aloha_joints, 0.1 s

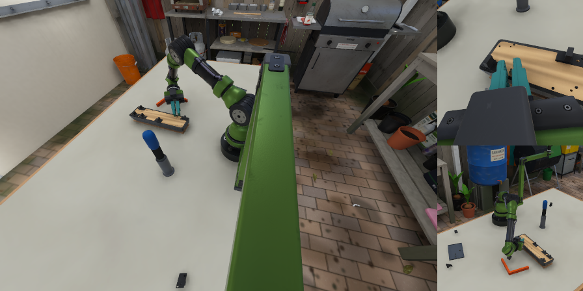R joints 23 61 -17 78 -19 146 135, 338 -98 62, -40 85 -34, 91 42 0, 11. Camera -3 427 540, 14 -60 -78, -97 -23 0
[0.405, 1.068, -0.292, 1.361, -0.338, 2.555, 2.348, 0.12]

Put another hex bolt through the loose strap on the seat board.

[0.405, 1.068, -0.292, 1.361, -0.338, 2.555, 2.348, 0.17]
